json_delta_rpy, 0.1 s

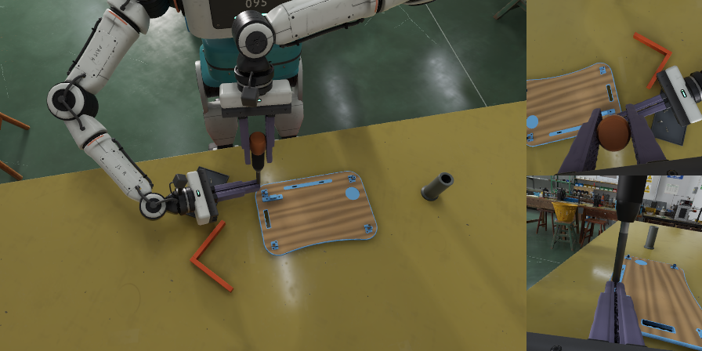R 448 -56 69, -17 96 -23, 99 17 0, 2. L 458 -45 244, 35 -3 -94, -7 -100 0, 35. Base. Camera 806 -93 871, -43 7 -90, 16 99 0

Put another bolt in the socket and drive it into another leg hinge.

{"right": {"grip": 0.13}, "left": {"grip": 0.19}}
